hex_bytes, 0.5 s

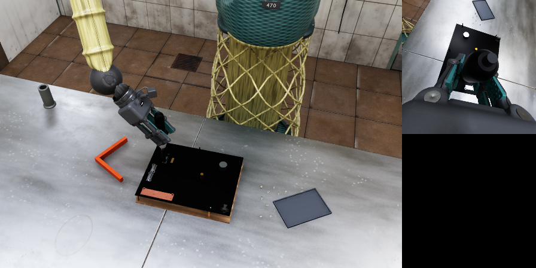R -114 826 779, 62 76 -17, -27 0 -96, 29. Base. Camera 1762, 0 73 69, 100 0 0

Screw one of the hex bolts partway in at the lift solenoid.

7EC80E7FA800800800FFF800800800
